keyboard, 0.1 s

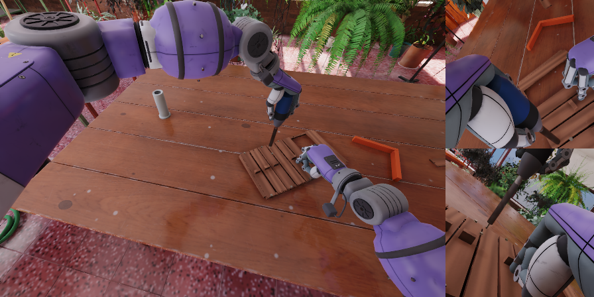R 243 450 324, -15 84 52, -24 -54 80, 0, tips 21 44 81, 17 47 124, 7 44 75, -10 40 66. L 159 319 392, 2 100 -2, -96 1 -30, 25, tips 15 -26 124, 21 -69 125, 4 -64 123, -12 -64 122. Base. Head 13 50. Camera 478, 0 77 64, 100 0 0

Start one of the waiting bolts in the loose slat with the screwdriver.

L> r2 x15
